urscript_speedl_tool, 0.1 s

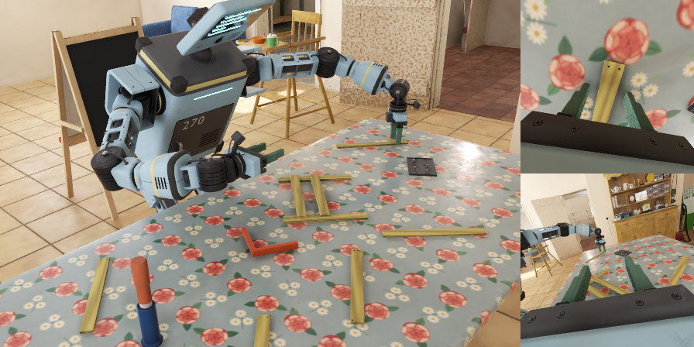R 7 540 1293, 71 0 70, 70 0 -71, 58. L 524 788 1960, 0 100 0, 7 0 -100, 58. Base. Camera 810, -2 43 90, 100 4 0

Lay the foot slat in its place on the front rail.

speedl(in_tool([0.000, 0.000, 0.000, 0.00, 0.00, 0.00]), a=5) # right
rq_move(121) # right
speedl(in_tool([-0.004, 0.008, 0.014, 0.00, 0.00, 0.00]), a=5) # left
rq_move(121) # left
set_base([0.000, 0.000, 0.00])
